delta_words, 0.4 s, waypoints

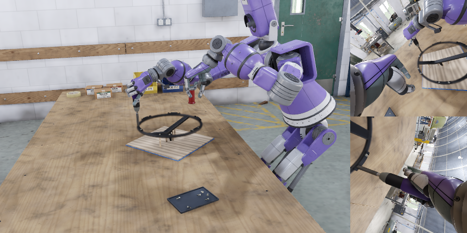R -242 391 1494, -90 40 19, -18 5 -98, 0, tips 66 95 79, 21 39 86, 5 32 74, -11 25 56. L 66 365 1342, 0 100 0, 99 0 -13, 11, tips 15 -28 125, 15 -65 125, 7 -43 74, -10 -40 66. Base. Camera 646, -1 32 95, 100 4 0

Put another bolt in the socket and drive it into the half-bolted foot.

R left 1 down 6 away 1 tipaway 0t498500501i500500492m501503492r500504495 L right 0 close 1t500500500i500501499m500500500r500500500 B500500500
